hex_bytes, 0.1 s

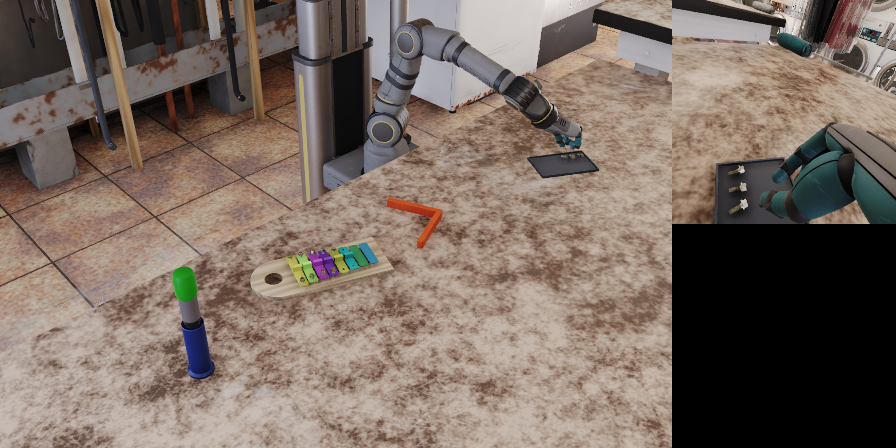R 542 907 1593, 22 88 43, 88 1 -48, 5, tips 13 27 105, 13 51 106, 5 37 62. Base. Camera 967, -2 58 82, 100 3 0

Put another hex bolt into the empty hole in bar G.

7F882780486C834741F14800800800800800800800800800800800800
